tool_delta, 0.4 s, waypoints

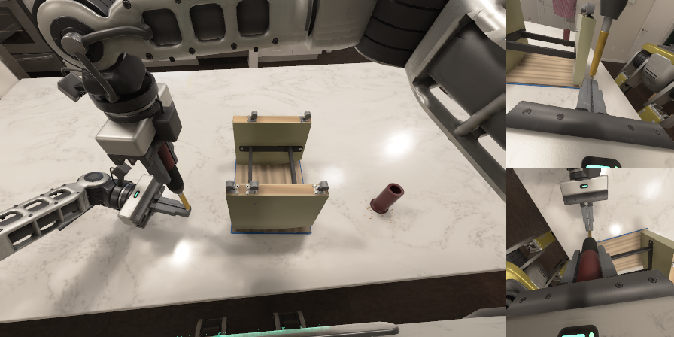R -145 284 217, 0 100 0, 7 0 100, 30. L -157 450 219, 97 17 -19, -19 0 -98, 2. Base. Head -4 53. Camera 1307, 0 80 60, 100 0 0

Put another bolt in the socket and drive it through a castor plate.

R500500499500500500490 L505499500500500500498 B500500500 E500500
